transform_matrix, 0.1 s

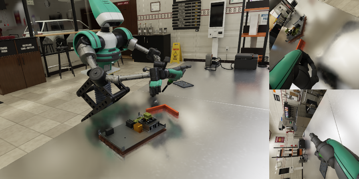R 651 -47 223, -16 96 22, 82 25 -51, 0, tips 66 95 80, 22 47 78, 5 45 77, -12 43 75, -29 45 75. L 495 -81 13, 7 1 -100, -12 99 0, 0, tips 18 -39 106, 19 -52 108, 7 -44 65, -10 -42 58, -22 -41 53. Base. Camera 1034 -1159 484, -51 80 -32, 85 52 -6
right matrix: 0.551 0.820 -0.158 0.651 -0.103 0.255 0.961 -0.047 0.828 -0.513 0.225 0.223; gripper: 0.000; thumb: 0.066 0.095 0.080; index: 0.022 0.047 0.078; middle: 0.005 0.045 0.077; ring: -0.012 0.043 0.075; little: -0.029 0.045 0.075
left matrix: -0.990 -0.116 0.075 0.495 -0.116 0.993 0.010 -0.081 -0.075 0.001 -0.997 0.013; gripper: 0.000; thumb: 0.018 -0.039 0.106; index: 0.019 -0.052 0.108; middle: 0.007 -0.044 0.065; ring: -0.010 -0.042 0.058; little: -0.022 -0.041 0.053
base: 0.000 0.000 0.000

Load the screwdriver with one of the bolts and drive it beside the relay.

right matrix: 0.556 0.816 -0.157 0.636 -0.095 0.251 0.963 -0.032 0.826 -0.521 0.217 0.199; thumb: 0.064 0.095 0.080; index: 0.022 0.048 0.074; middle: 0.005 0.045 0.072; ring: -0.012 0.043 0.072; little: -0.029 0.045 0.074
left matrix: -0.997 -0.017 0.081 0.490 -0.017 1.000 0.002 -0.102 -0.082 0.001 -0.997 0.007; thumb: 0.018 -0.042 0.105; index: 0.020 -0.048 0.106; ring: -0.011 -0.042 0.058; little: -0.021 -0.041 0.053
